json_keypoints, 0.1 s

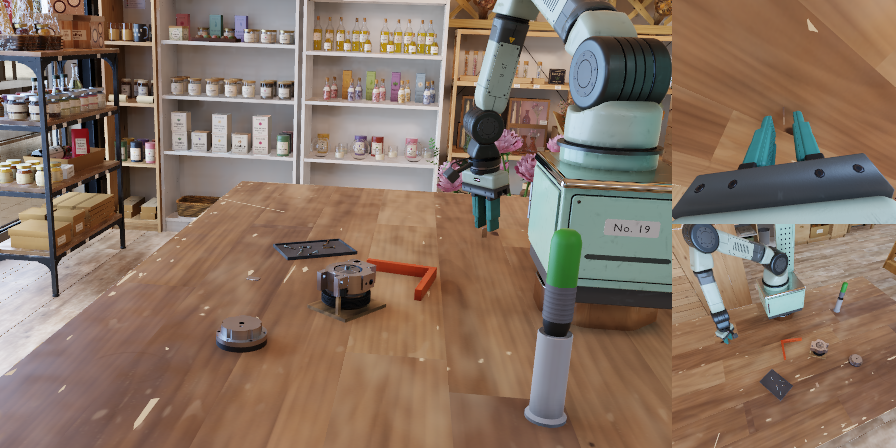R 143 -403 33, -13 -11 -99, 67 -74 -1, 26. Camera 312 1167 430, 10 -96 -26, -99 -11 3
{"arm": {"points": [158.0, -390.1, 151.2, 127.4, -386.1, 33.0, 158.3, -420.0, 32.8]}}

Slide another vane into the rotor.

{"arm": {"points": [156.5, -394.1, 151.4, 128.1, -385.3, 32.9, 155.0, -422.6, 32.6]}}
